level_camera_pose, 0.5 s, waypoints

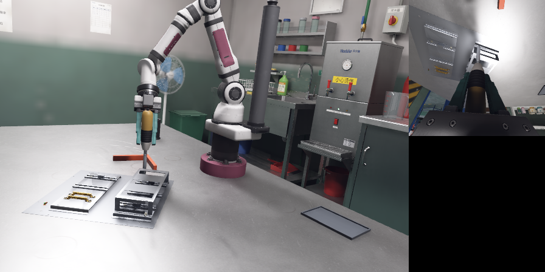R -153 241 920, 10 88 -47, 98 0 20, 33. Camera 376, 2 22 98, 100 -10 0
R462560480510588453598500520033

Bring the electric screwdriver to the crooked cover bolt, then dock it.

R461551484508588453598500518000
